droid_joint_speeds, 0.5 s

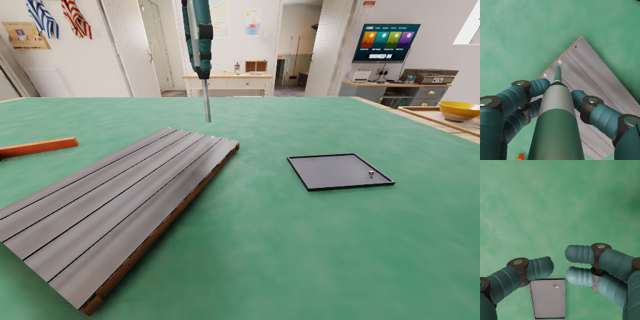R joints 85 110 -57 119 106 -84 -153, 403 -405 162, 0 0 -100, -99 -11 0, 10, tips 0 -14 130, 12 13 131, -12 13 131. L joints 114 47 -70 88 -84 96 -93, 533 64 169, -1 0 -100, -94 -34 1, 19, tips 0 18 145, 12 -18 146, -12 -19 146. Torso joints 393. Base. Camera 186 0 178, 84 -1 -54, -1 -100 0

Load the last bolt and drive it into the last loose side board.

[0.00, 0.00, 0.00, 0.00, 0.00, 0.00, 0.00, 0.92, 0.000, 0.000, 0.000, 0.000, 0.000, 0.000, 0.000, 0.000, 0.000, -0.05, 0.02, -0.02, 0.05, -0.04, -0.05, 0.02, 0.96, 0.000, 0.000, 0.000, 0.000, 0.000, 0.000, 0.000, 0.000, 0.000, 0.000, 0.000, 0.000, 0.000]
